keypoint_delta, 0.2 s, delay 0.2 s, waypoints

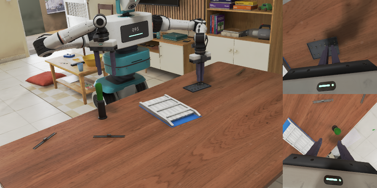R -209 486 1467, 1 100 0, -94 1 34, 68. L 315 679 1793, 0 100 0, 89 0 46, 12. Base. Camera 722, -3 39 92, 100 7 0

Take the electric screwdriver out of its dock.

R451508471494501501504501497 L500499500501501500501501500 B500500500
